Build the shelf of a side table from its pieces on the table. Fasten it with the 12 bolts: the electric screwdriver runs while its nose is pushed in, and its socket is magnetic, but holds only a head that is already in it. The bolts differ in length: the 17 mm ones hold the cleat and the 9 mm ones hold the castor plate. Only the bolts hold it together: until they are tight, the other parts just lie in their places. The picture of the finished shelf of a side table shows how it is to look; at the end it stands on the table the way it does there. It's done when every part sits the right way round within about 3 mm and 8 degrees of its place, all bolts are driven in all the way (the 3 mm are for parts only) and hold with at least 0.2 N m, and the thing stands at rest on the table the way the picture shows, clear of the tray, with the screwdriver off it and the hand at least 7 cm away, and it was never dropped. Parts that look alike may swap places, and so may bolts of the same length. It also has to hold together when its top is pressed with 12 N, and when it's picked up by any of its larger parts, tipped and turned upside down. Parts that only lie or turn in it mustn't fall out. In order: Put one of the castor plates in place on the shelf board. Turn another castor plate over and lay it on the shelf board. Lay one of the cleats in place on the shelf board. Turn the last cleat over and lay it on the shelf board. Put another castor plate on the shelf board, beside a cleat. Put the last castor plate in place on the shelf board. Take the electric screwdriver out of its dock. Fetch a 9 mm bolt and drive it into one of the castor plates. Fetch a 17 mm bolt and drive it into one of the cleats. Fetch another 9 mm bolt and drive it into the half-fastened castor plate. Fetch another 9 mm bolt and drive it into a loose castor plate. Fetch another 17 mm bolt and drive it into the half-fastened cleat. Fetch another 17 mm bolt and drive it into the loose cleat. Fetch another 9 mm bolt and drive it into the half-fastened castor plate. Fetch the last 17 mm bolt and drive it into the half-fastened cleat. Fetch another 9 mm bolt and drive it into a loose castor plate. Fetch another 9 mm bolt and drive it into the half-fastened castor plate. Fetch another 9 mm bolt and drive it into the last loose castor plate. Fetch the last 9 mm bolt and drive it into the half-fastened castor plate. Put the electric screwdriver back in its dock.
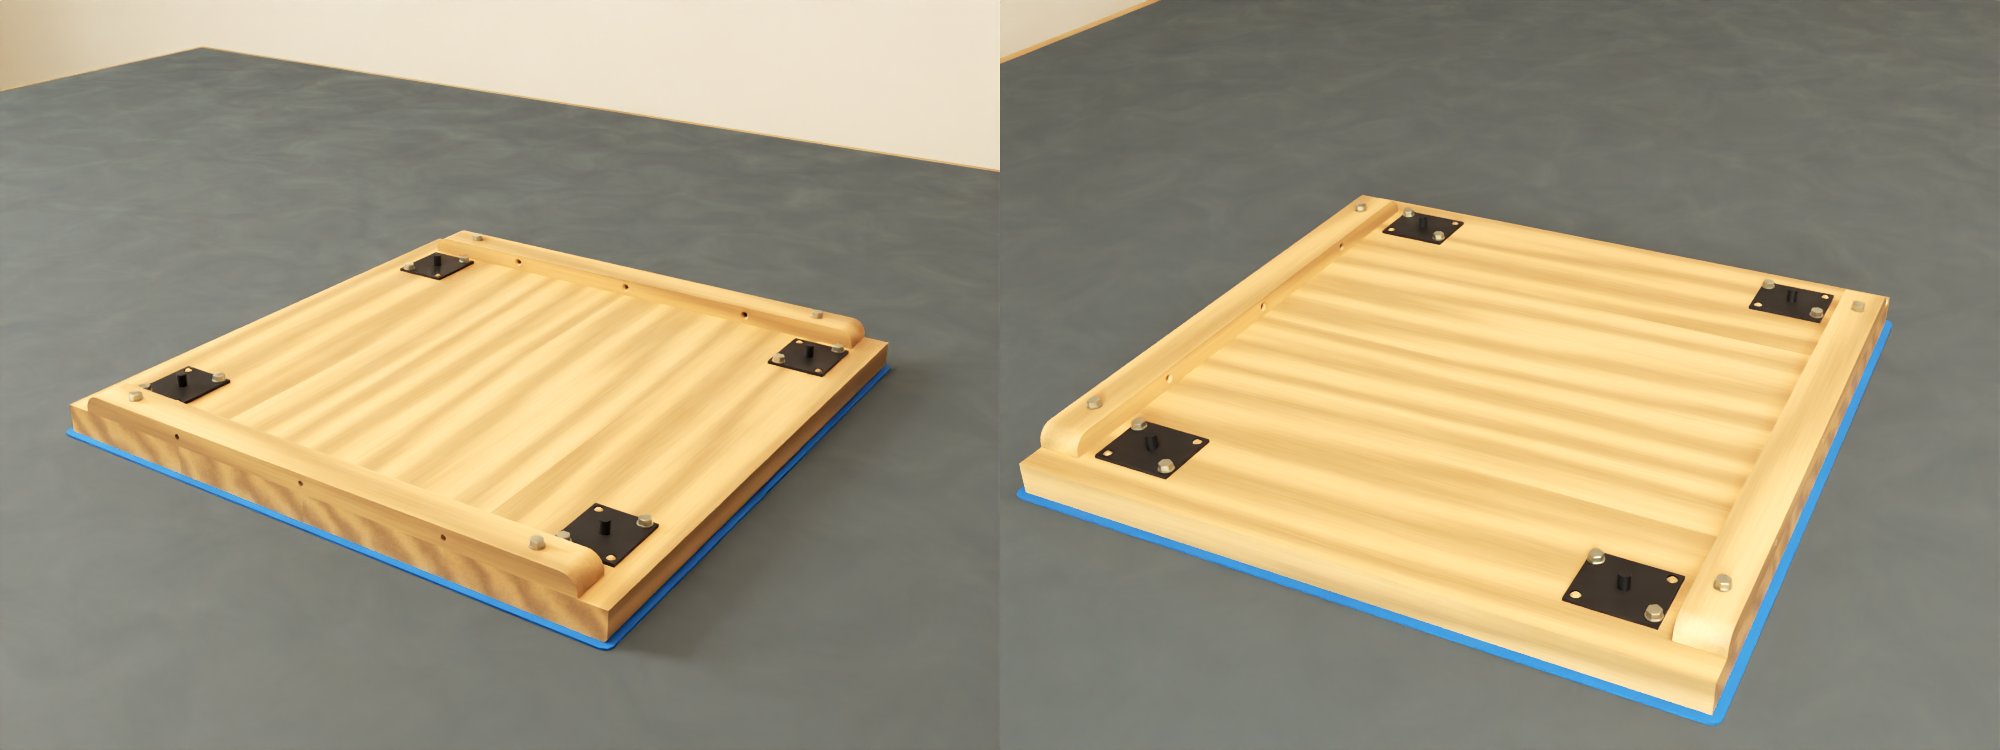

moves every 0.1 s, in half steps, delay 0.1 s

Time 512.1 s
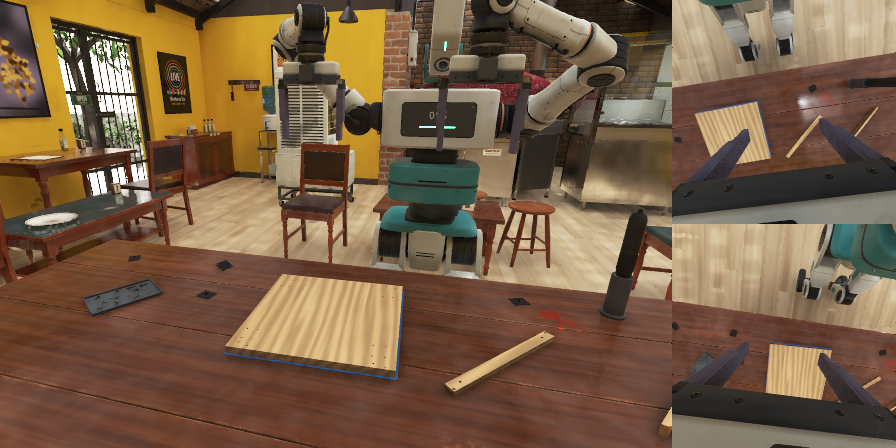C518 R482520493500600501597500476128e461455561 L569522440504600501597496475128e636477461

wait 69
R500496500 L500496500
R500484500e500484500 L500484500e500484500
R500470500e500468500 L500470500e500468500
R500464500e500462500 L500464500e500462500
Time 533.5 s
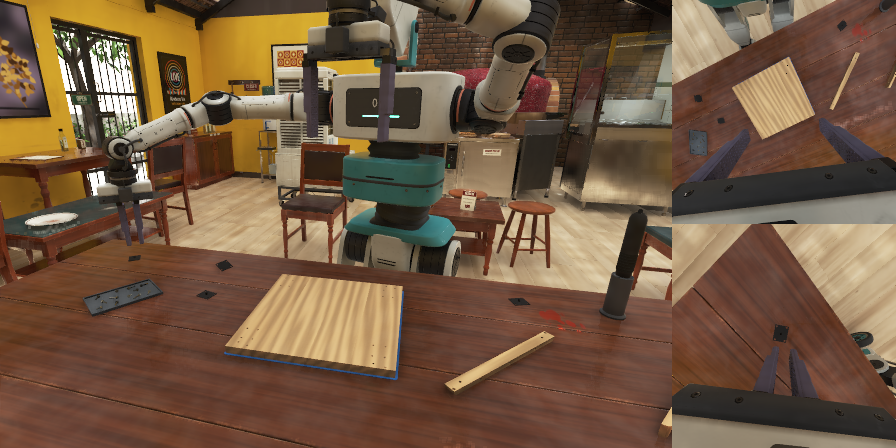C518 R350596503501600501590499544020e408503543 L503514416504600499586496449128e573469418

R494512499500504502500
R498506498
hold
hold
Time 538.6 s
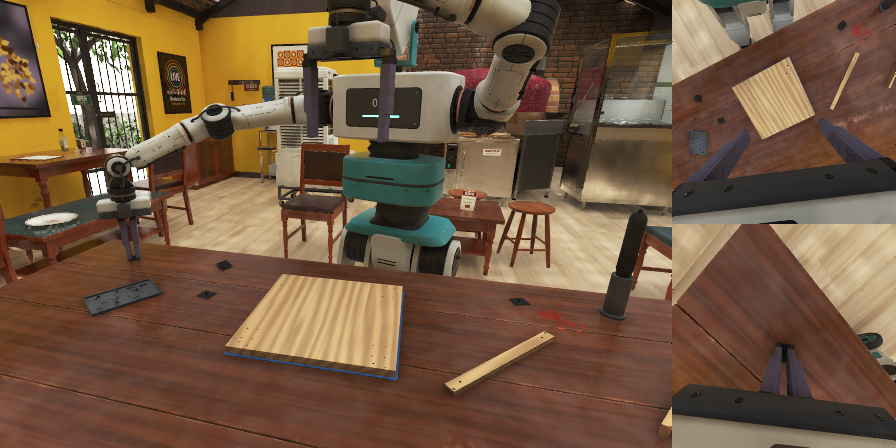C518 R346608507500600501591500542004e409512538 L503514416504600500586496449128e572470418

hold
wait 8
R500496502
R502488502
R510478498500496500500
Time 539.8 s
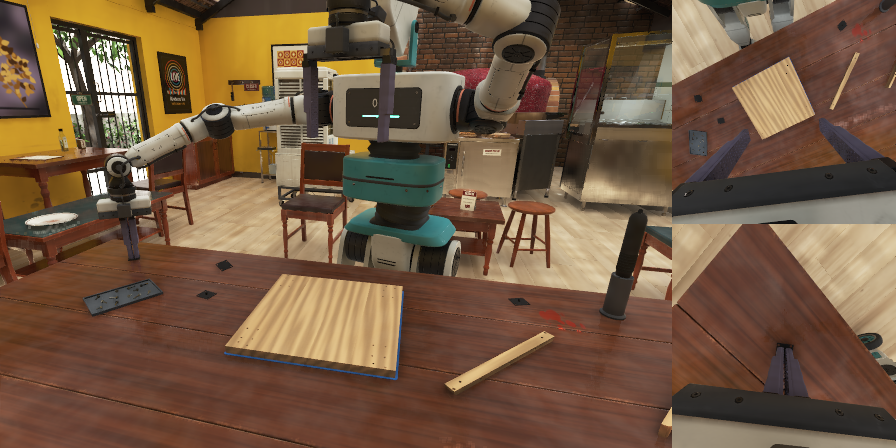C518 R346607507500600501591500542003e409511538 L503514416504600500586496449128e572470418

R517468495500492500500
R531464490502482500500
R548464485502470498500
R566468480500460498500
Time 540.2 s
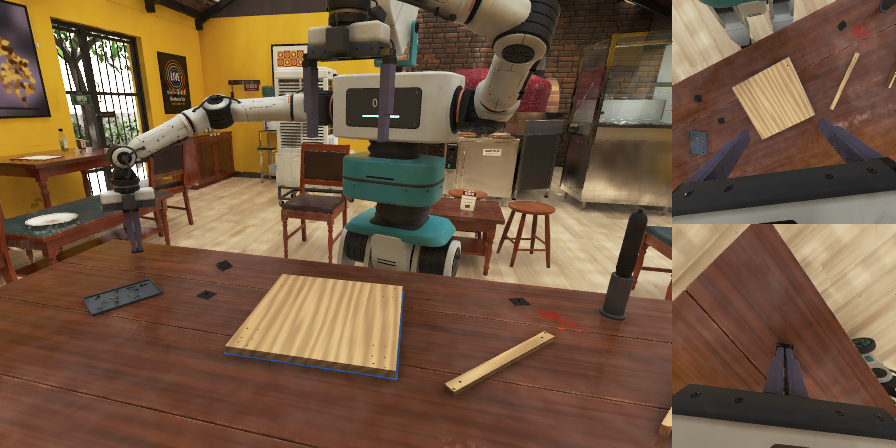C518 R351600505499600501586500552003e408505545 L503514416504600500586496449128e572470418

R579474478500452498500
R587472474500448498500
R586468472500448498500
R586468472500446498500
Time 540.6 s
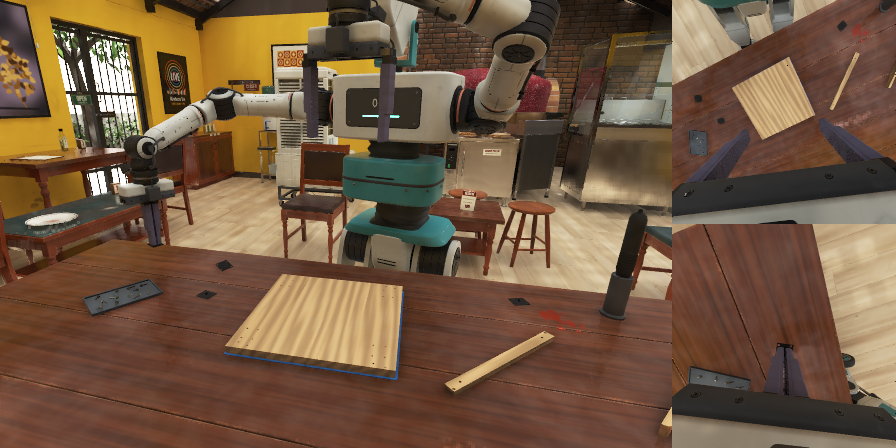C518 R367593499499600501561500579003e408499556 L503514416504600500586496449128e572470418

R586470470502446498500e502484512
R588472472502446498500
R593476473500446498500
R591478475500448498500
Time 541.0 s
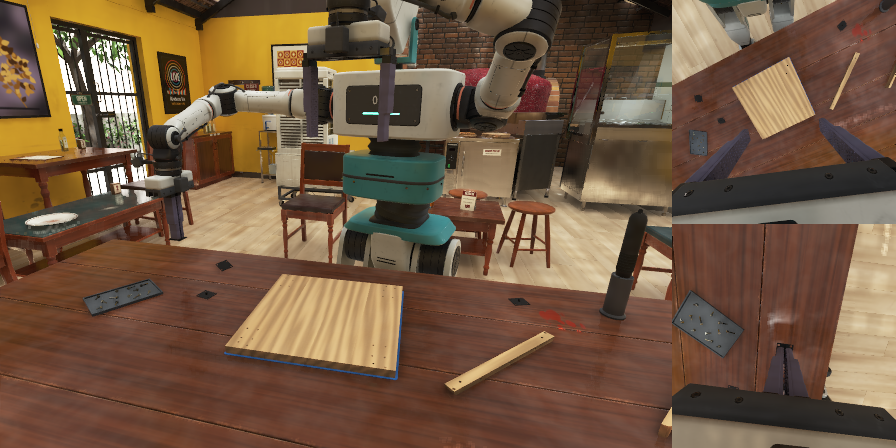C518 R386587491499600501523499597003e409496559 L503514416504600500586496449128e573469417

R588480472500448498500
R590488472500446498500e498486478
R590496472500446500500
R591504474500446500500
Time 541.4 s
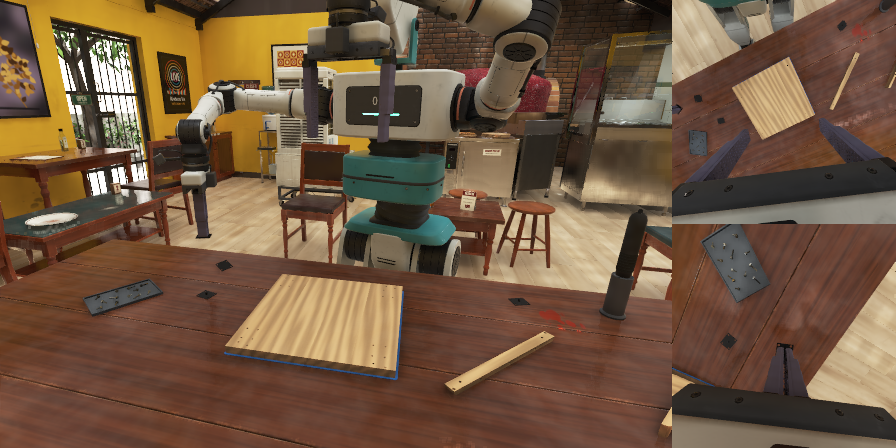C518 R407583483499600500481500598003e408495558 L503514416504600500586496449128e573469418

R590514472500446498500
R592516469500448498500
R594514467500448498500e502490431
R594516469500446498500
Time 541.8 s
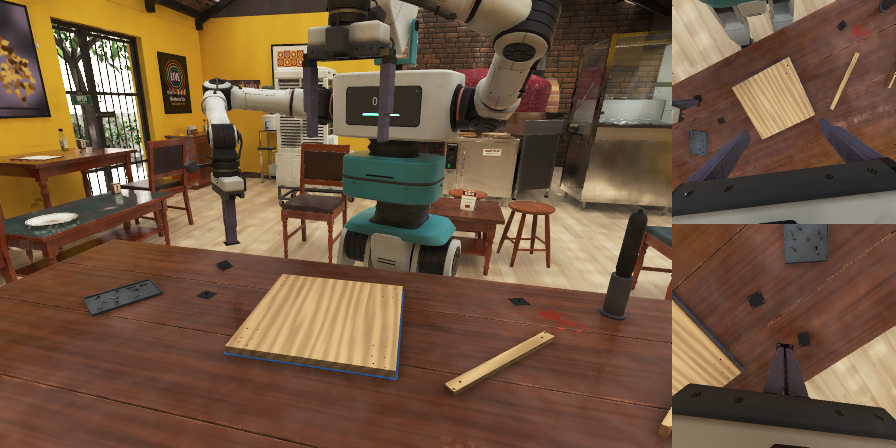C518 R428586475499600500443499582003e408494547 L503514416504600500586496449128e573469418

R590520472500446498500
R591520474500448498500
R588516472500448498500e522498419
R583518475498450500500
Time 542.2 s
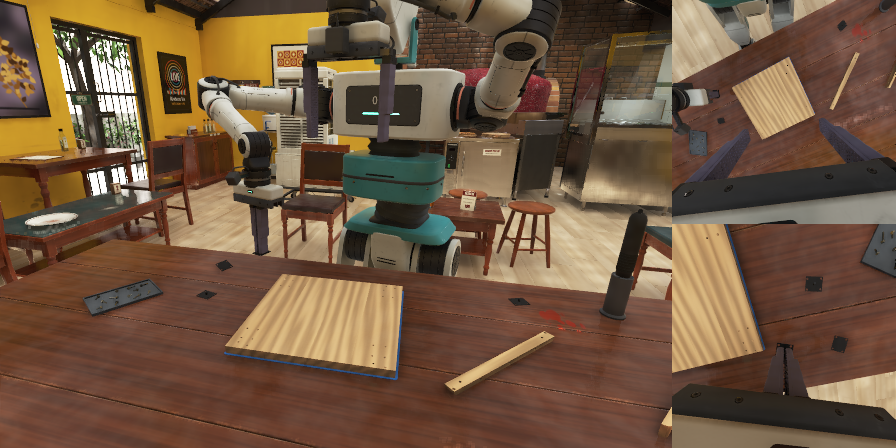C518 R450590468499600500415499552003e410493529 L503514416504600499586496449128e573469417

R575520476498456500500
R558524481500468498500
R538524487500478498500
R521520492500488498500
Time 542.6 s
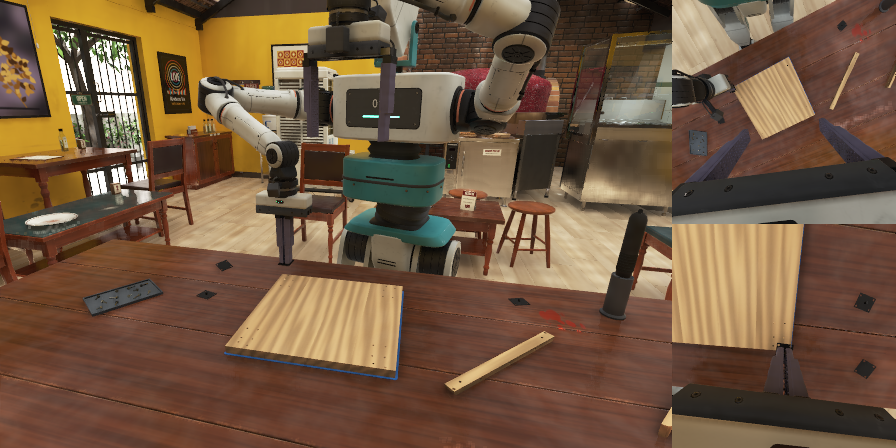C518 R466595463499600500403499524003e416495513 L503514416504600499586496449128e572470418

R508516497
R500510500500500500500
hold
R500500500
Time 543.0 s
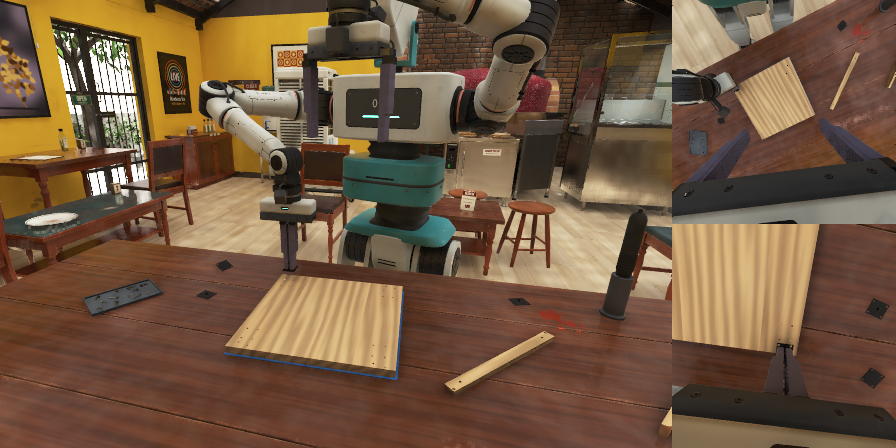C518 R468598462500600500402500521003e417497510 L503514416504600500586496449128e572470418

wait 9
R499504492
R497508482
R495510472500498500500
R492512467
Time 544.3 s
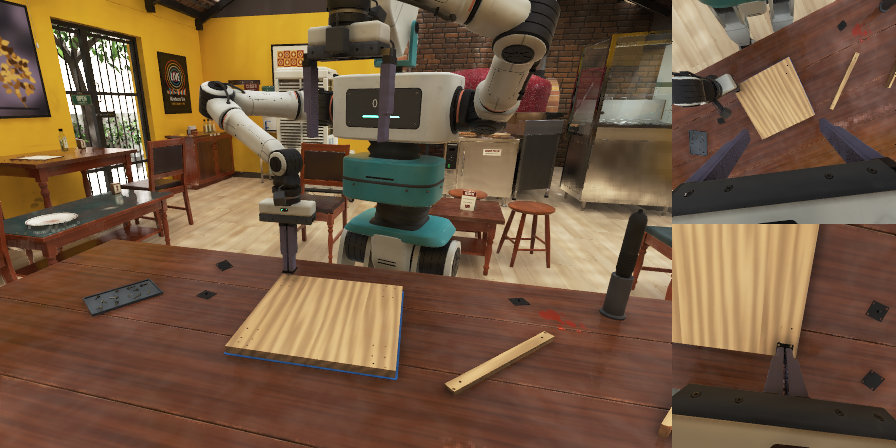C518 R468599461500600500402500521003e418498509 L503514416504600500586496449128e572470418

R493514471
R496516480498500500500
R498516490
R502516498
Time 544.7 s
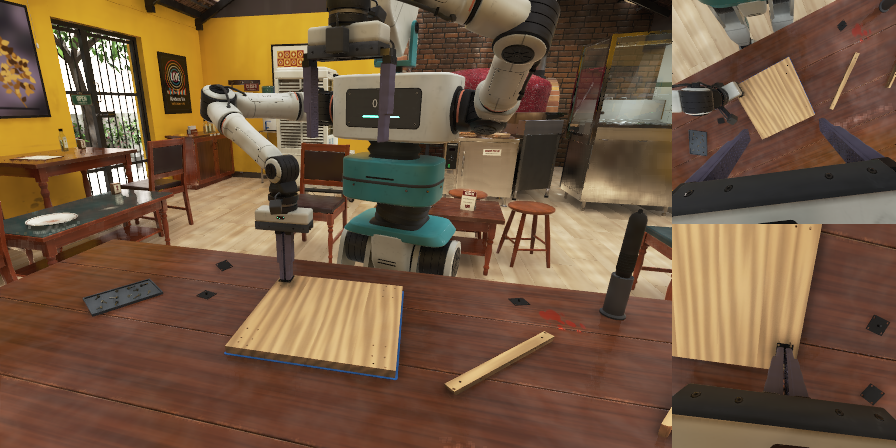C518 R466602455500600500402500520003e419500506 L503514416504600500586496449128e572470418

R502512500
R500506500
R500506500
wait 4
R500506500500500500515
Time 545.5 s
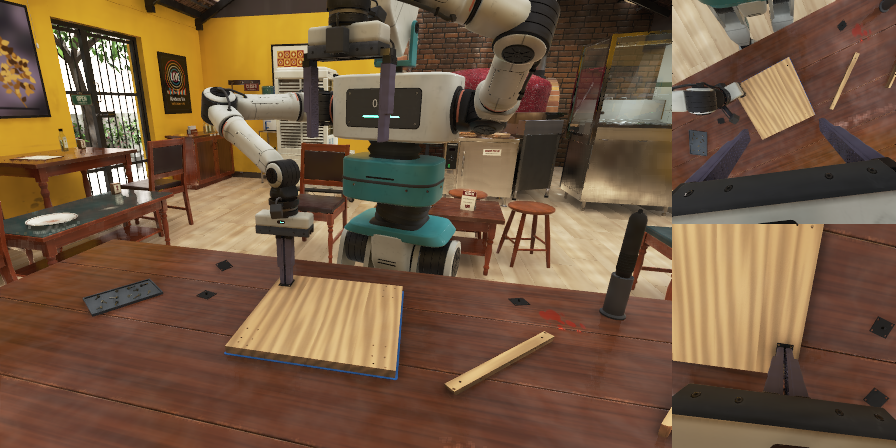C518 R467604454499600499402499520003e420501505 L503514416504600500586496449128e572470418

R500506500500500500508
hold
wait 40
R498498500
R498490500
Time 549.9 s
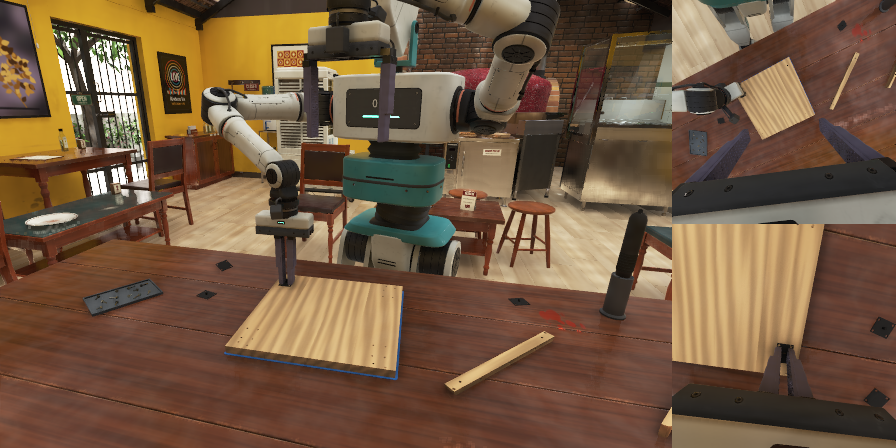C518 R467604454499600499402500520011e420501505 L503514416504600500586496449128e572470418

R496478503500498500500e499480504
R491470508502492502540 Le500498500
R477470516505484503500
R460476526505474503500
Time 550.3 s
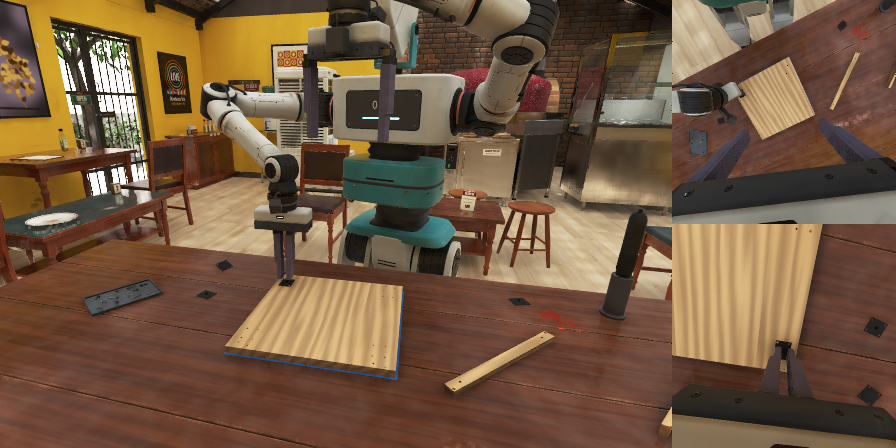C518 R466600455499600500402499518011e419497506 L503514416504600500586496449128e572470418

R440486537507460505500
R421492547510450508500
R412492552512444508500
R410492555514442508500
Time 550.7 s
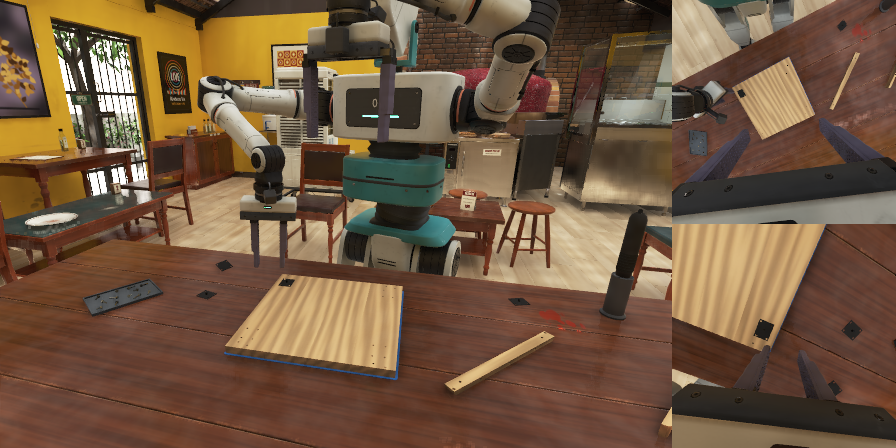C518 R454596463494600504401495489051e415494515 L503514416504600500586496449128e573469418

R413498556515442505500e479506563
R415504558517442505500
R420508555517446505500e486520557
R429508547515452505500
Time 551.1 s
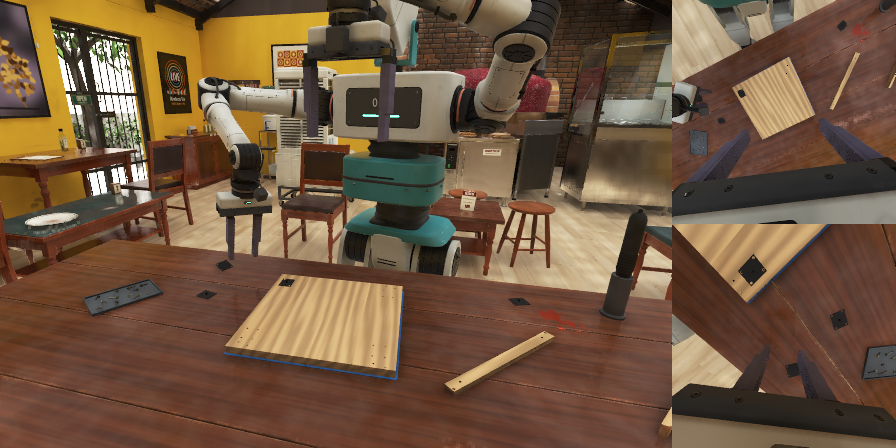C518 R436596477487599510416495446051e410494530 L503514416504600500586497449128e573469418

R444510537513462504500
R460510524511472502500
R478512514506484501500e497510509
R493510505502494502500
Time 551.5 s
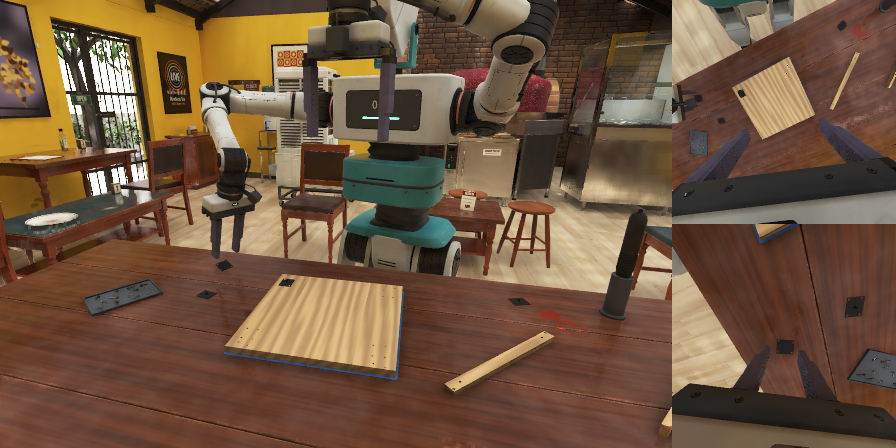C518 R424599486481597515436500423051e408497538 L503514416504600499586497449128e572470418

R498508502
hold
hold
hold
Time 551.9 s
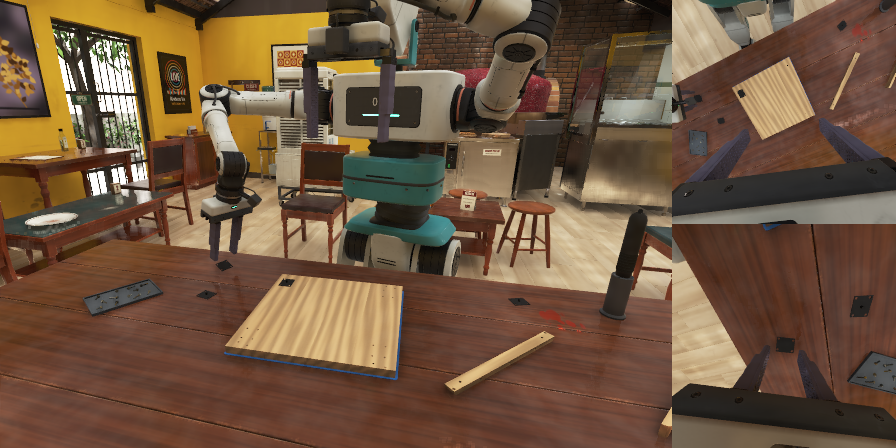C518 R423600487480597516438500421051e408498538 L503514416504600500586496449128e573469418

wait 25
R500502500500498500500
R500510500500496500500
R500518500500494500500
R498522500500494500500
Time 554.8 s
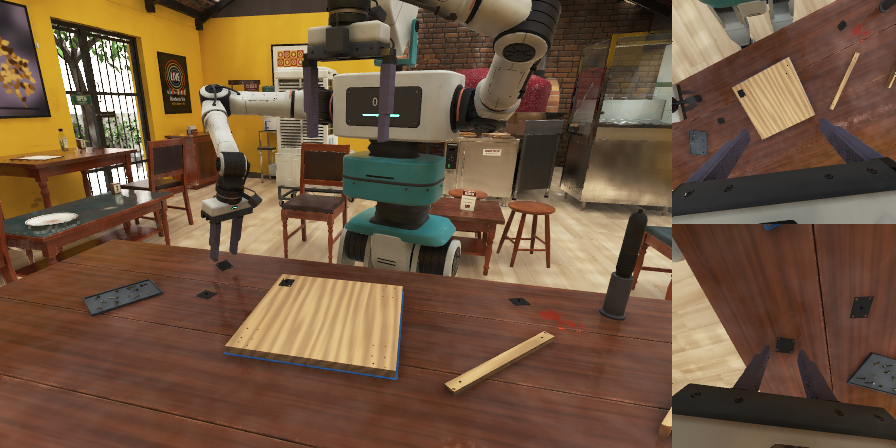C518 R423601487480597515439500421051e408498538 L503514416504600500586496449128e573469418

R498524498500496500500
R502520498
R502516500
R500514498
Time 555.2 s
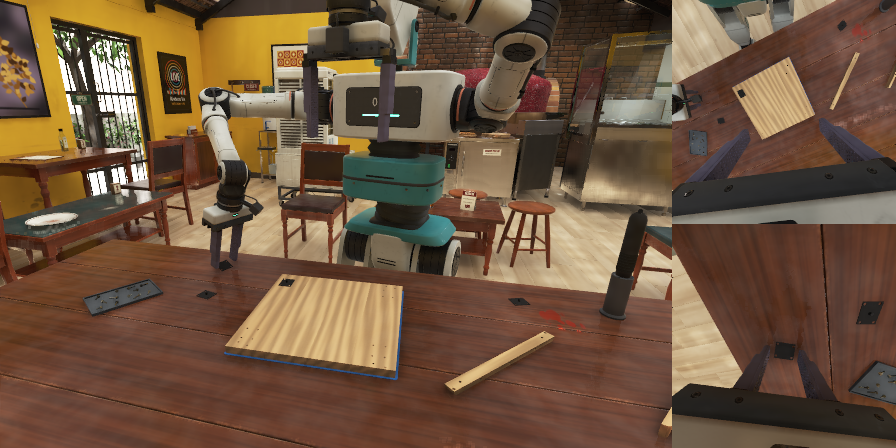C518 R423606487479597515442500419051e408500537 L503514416504600500586496449128e573469418

R500510498
R500504500
hold
hold
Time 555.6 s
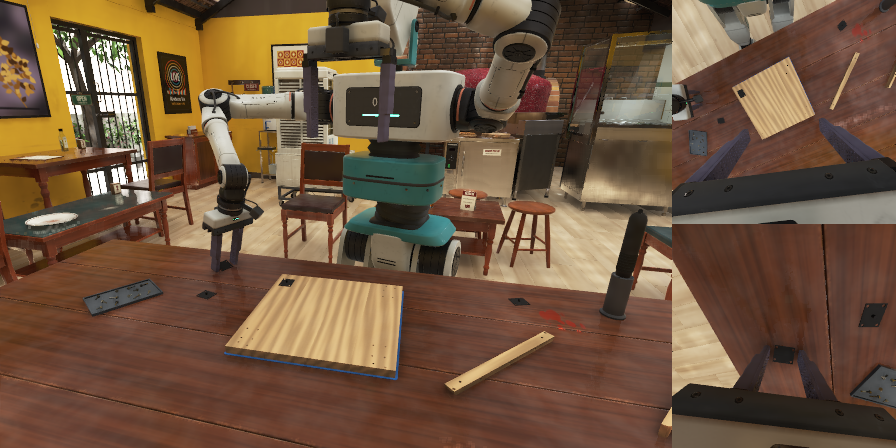C518 R423608486479597515441500419051e408501536 L503514416504600500586496449128e573469418

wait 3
R500500500500500500460
R500500500500500500460
R500500500500500500460
hold
hold
R500500500500500500464
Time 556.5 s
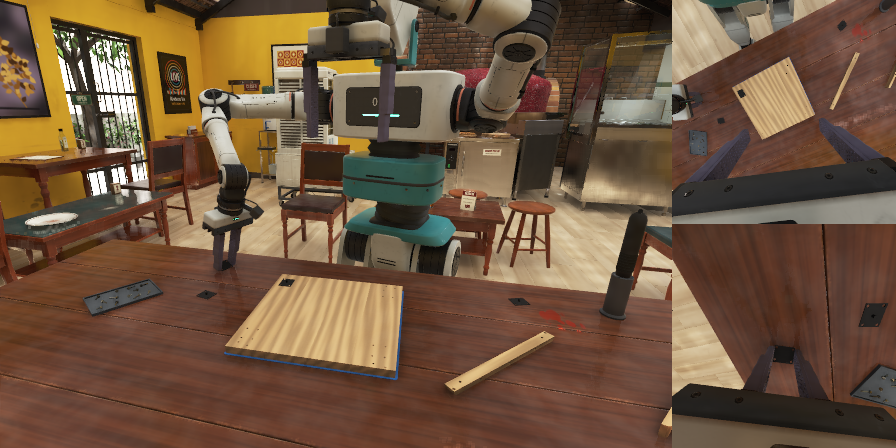C518 R423608487479597515441500419036e408501536 L503514416504600500586496449128e573469418

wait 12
R500496500 L500504500500498502460
R500490500 L498510500505492507460e518498499
R501482496498500498500 L496522501511482514460
R504474487495504495500 L496536501514472522500e553524480
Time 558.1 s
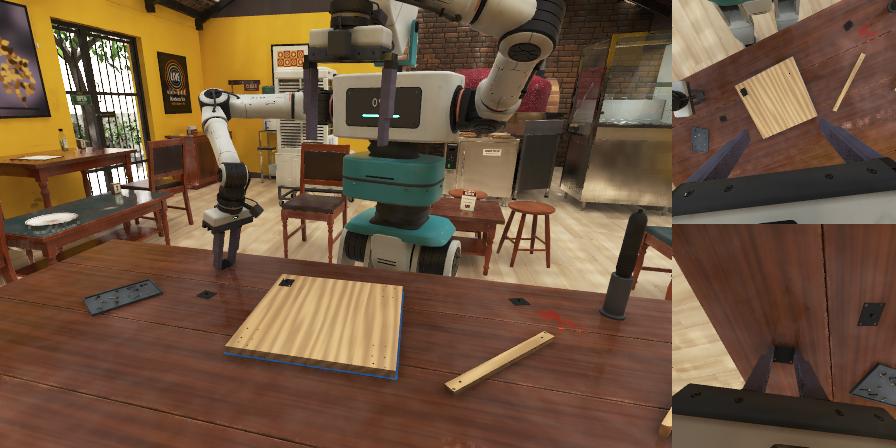C518 R423607487480597515442500419036e408501536 L503516416500600502589501454118e574469418

R509468472490512490500 L494550501521464529460
R517468456484522480500 L494558501528456534460
R526470439479532471500 L494562501535452536460
R532470417473540464500 L494560501539452536478
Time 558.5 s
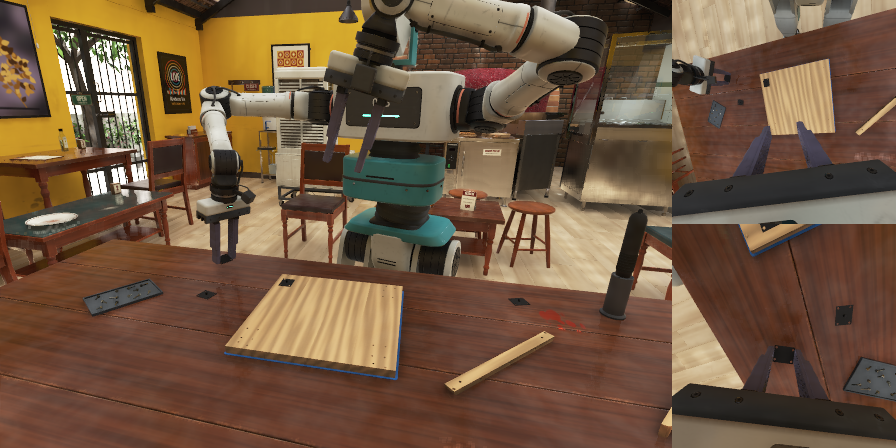C518 R425599478492599507432500427036e408499540 L501528418475595516595528484037e589478412

R538468404472544458500 L494558501543456533500
R539466402473544454500 L492556503546458530500
R541468401477544451500 L492556503550460530500
R544472407481544449500 L492556503552464529500
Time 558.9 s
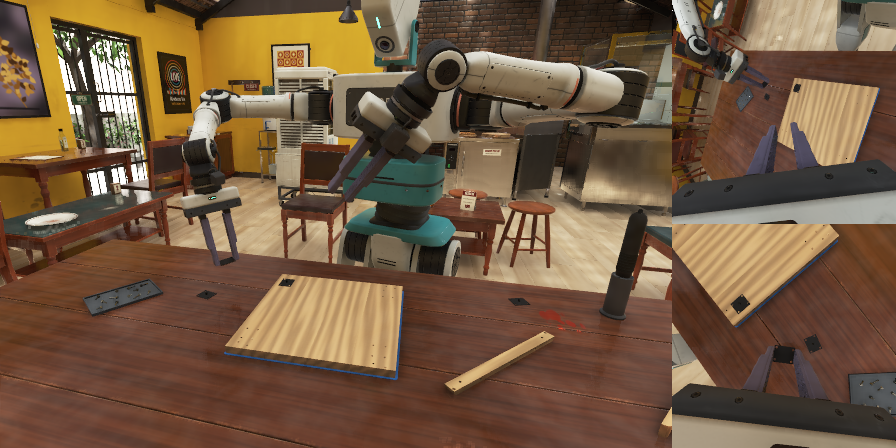C518 R433590456523596485413514453036e408501540 L499541419444577532583548529026e609495411

R552474417482542446500 L494556503554468527500
R560472428486540444500 L496554503558470526500
R570470439489536441500 L496552501561474526500
R582470449493532438500e506540497 L495554497561480524500
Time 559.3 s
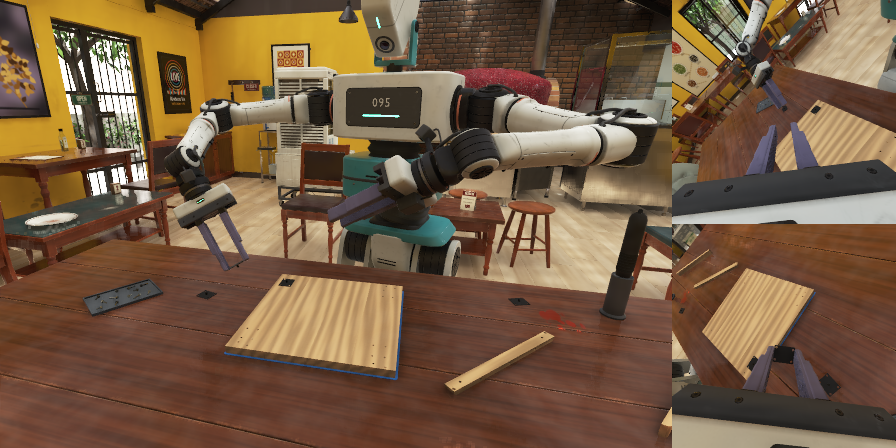C518 R444583438552577463415547478036e408508538 L497553421422546542561541568026e621512416

R588470458497530436500 L493554495561484522500
R589466462499526435500 L493550497561486522500
R589464464500522433500 L492542503552490519500
R591462461502518431500 L486532511539494513500
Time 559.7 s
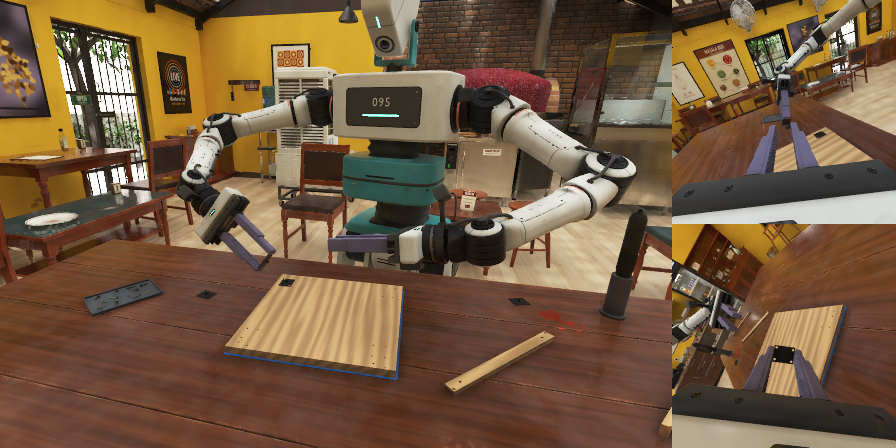C518 R461575429573545448444583492036e410518537 L496564421412511546547513587026e620531422

R583462465504514434500 L476520514526496510500
R572466471504510442500 L472512515515498505500
R557472478502506455500 L477504510
R538480485503504469500 L483500507
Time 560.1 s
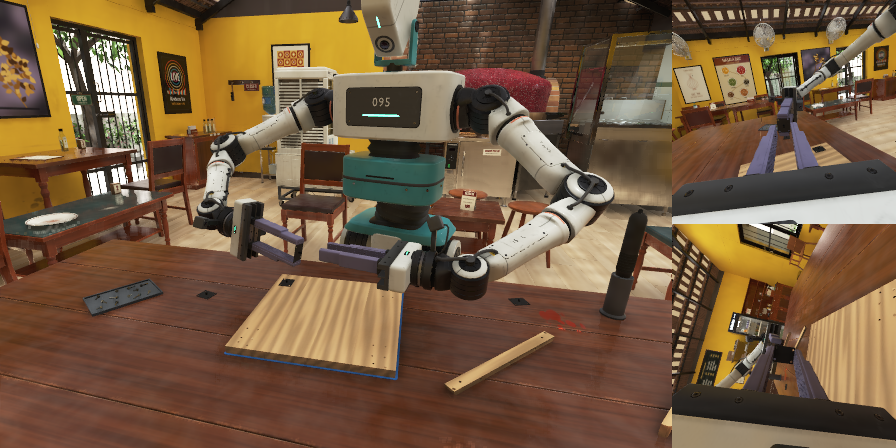C518 R477569421581510442487599499036e416533533 L491567424411498545545500589026e615542425

R521486492501502482500 L491500504
hold
R502500500500500498500 L498500500
R502500500
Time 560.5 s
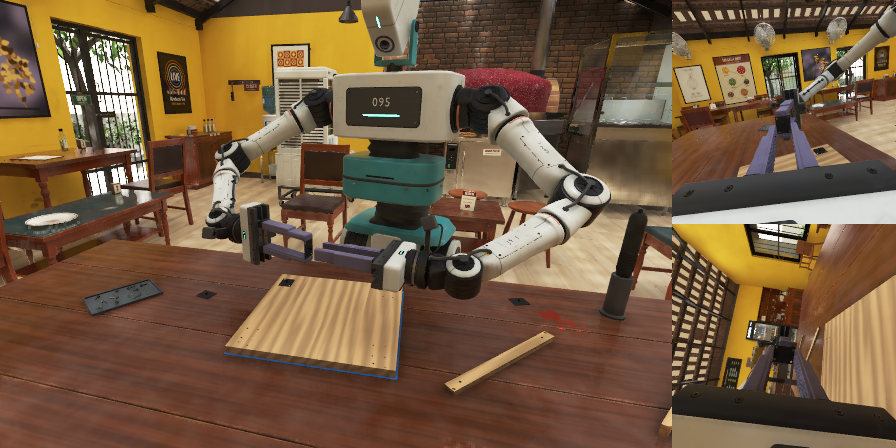C518 R481566420580500441499600500036e419539532 L489567424410498545545501590026e614542425

hold
hold
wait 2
L496498501
L492498501
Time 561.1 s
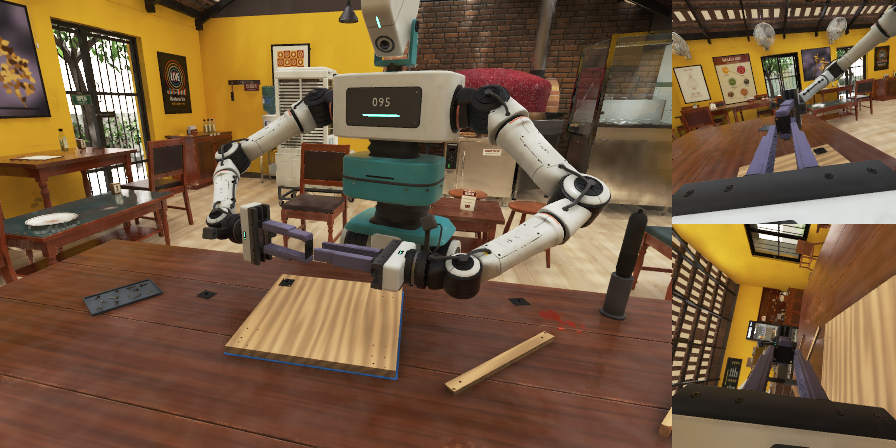C518 R481566420580500441500600500036e419539532 L489567424411498545545501590026e613542425

L485498507
L481500509
L481500509
L487500504
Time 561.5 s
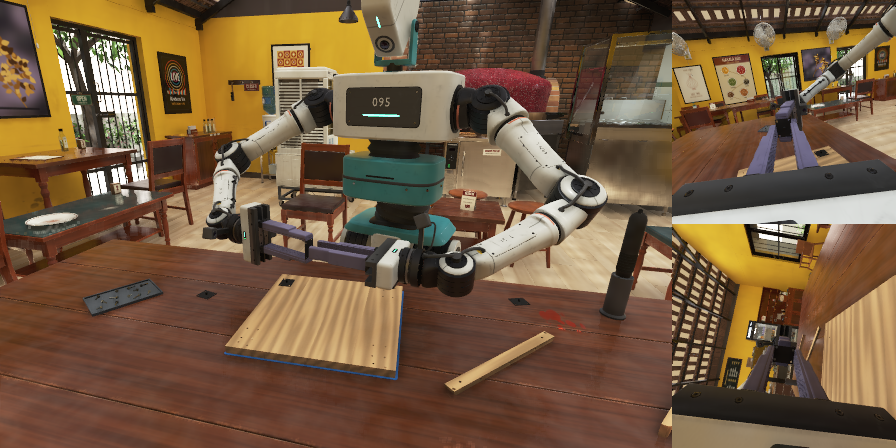C518 R481566420580500441499600500036e419539532 L486567425411498545545501589026e612543425

L492500501
hold
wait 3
L500500500500500500474
hold
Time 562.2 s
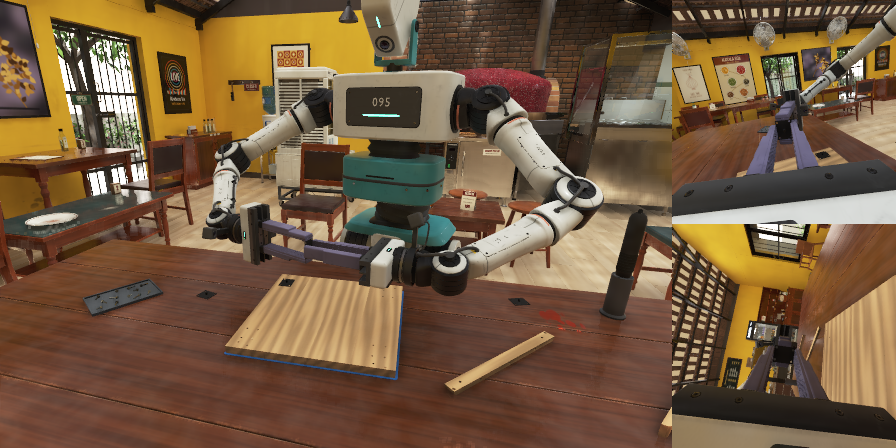C518 R481566420580500441499600500036e419539532 L484567426411498545545501589026e610543425

hold
hold
hold
hold
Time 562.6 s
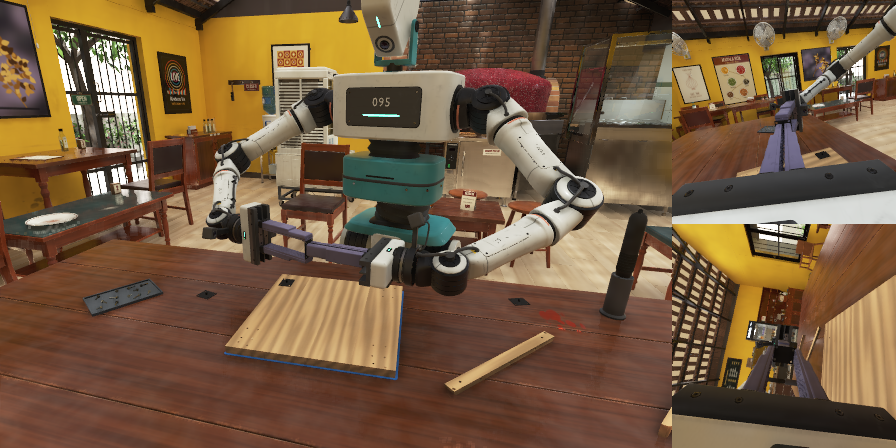C518 R481566420580500441499600500036e419539532 L484567426411498545545501589003e610543425

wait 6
R500500500500500500515
R500500500500500500514
hold
hold
hold
hold
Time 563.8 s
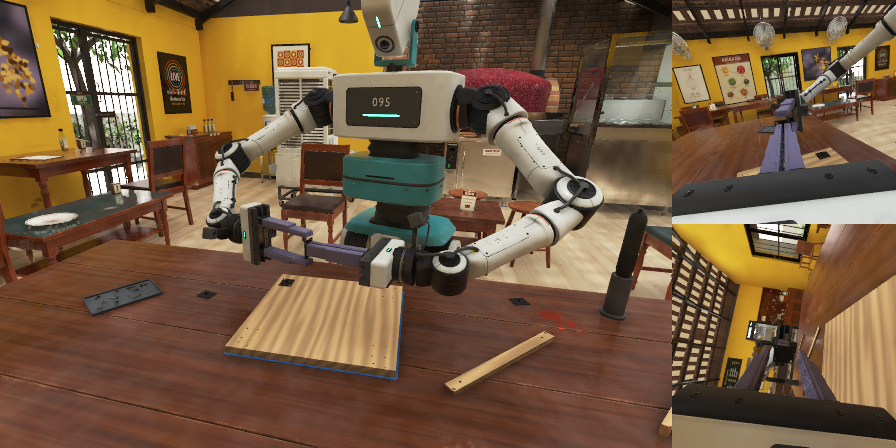C518 R481566420580500441499600500050e419539532 L484567426411498545545501590003e610543425

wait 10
R498500502
R493500507 L506500497
R488500510 L513500494
R480498516 L522502486493502497500
R473498519e489486516 L529506481484502493500
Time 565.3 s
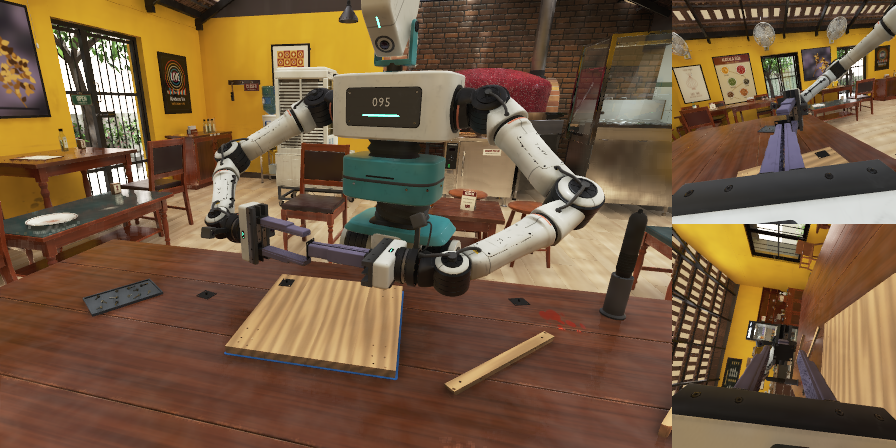C518 R480566421580500441499600500050e419539533 L485567425410498545545501590003e611543425

R473500519 L534516474474504489500
R479500518 L531522470462506482500e516452479
R486500511 L528526462451508476500
R493500505 L525530461444512473500
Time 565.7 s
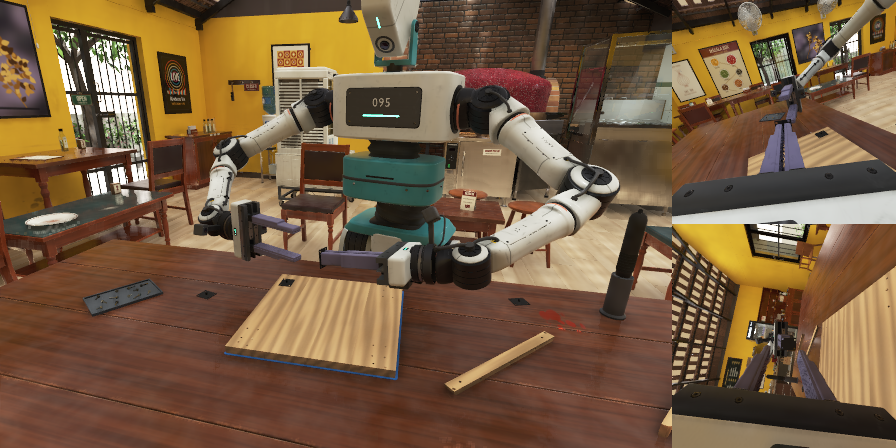C518 R474566425580500440499600500050e417536537 L492570420412515546548514587003e615536422

L526536463442516472500
L526538463444520469500
R500500500 L525536461445524467500
L525532459447526467500e467444475
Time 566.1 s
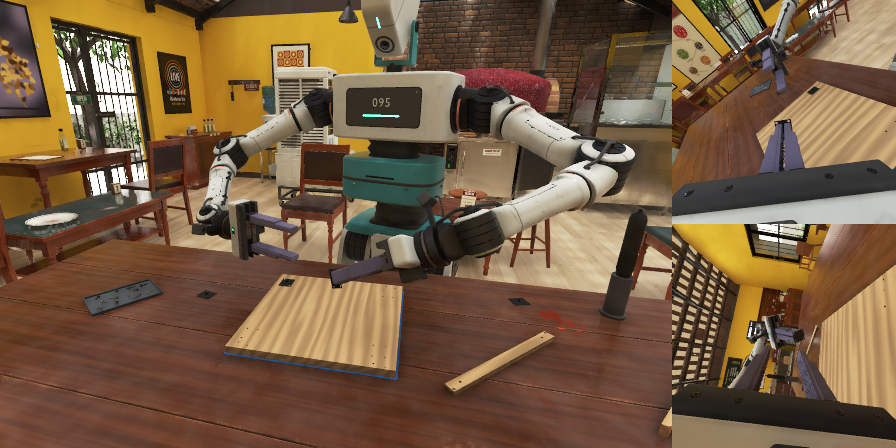C518 R473566426580500441499600500050e416536537 L498579411425551541563537569003e614524416

L529528458449530466500
L531528458451534466500
R500500500 L529528458455536463500
L527526457459538463500
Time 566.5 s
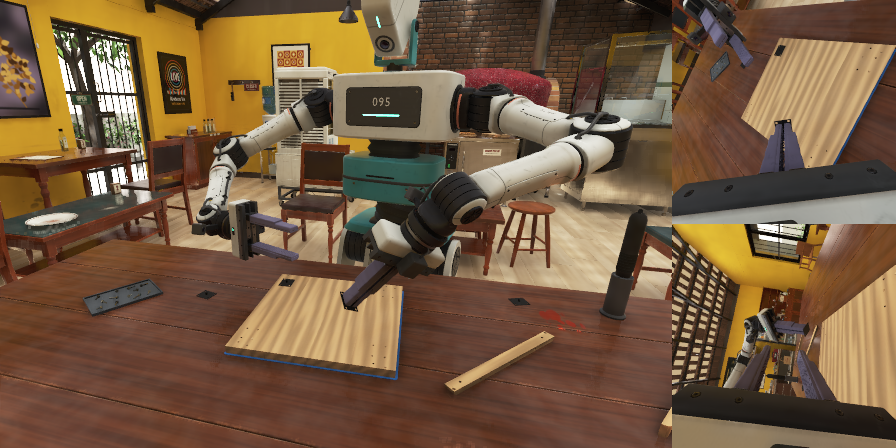C518 R473566426580500441500600500050e417536537 L505586401450582529585539535003e606513412

L528526454462540460500
L531526456467540461500
L527526461471536465500
L521528470478530469500
